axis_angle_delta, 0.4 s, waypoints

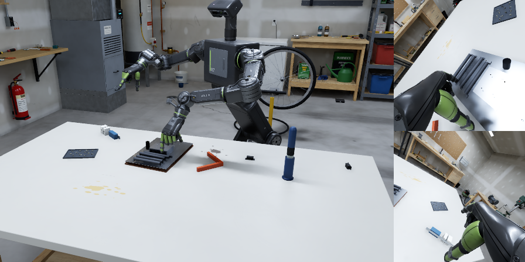R 520 -239 1018, 33 9 -94, 91 24 34, 72, tips 15 -12 123, 15 106 123, 6 43 75, -10 40 66, -21 39 59. L 514 208 838, -13 -5 -99, -97 -21 13, 72, tips 15 12 123, 15 -106 124, 6 -44 75, -10 -41 66, -21 -39 60. Base. Camera 1229 1495 1476, -52 -78 -36, -83 55 0

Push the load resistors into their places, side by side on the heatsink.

right position: 0.0 0.0 0.0; gripper: 7.2; thumb: 0.0 0.0 0.0; index: 0.0 0.1 0.0; middle: 0.0 0.0 0.0; ring: 0.0 0.0 0.0; little: 0.0 0.0 -0.1
left position: 2.4 -1.7 -0.1; rotation: -0.03 -0.12 -0.99 25.0; gripper: 7.2; thumb: 0.0 0.0 0.1; index: 0.0 0.0 0.0; middle: 0.0 0.0 0.0; ring: 0.0 0.0 0.0; little: 0.0 0.0 -0.1
base: 0.0 0.0 0.0
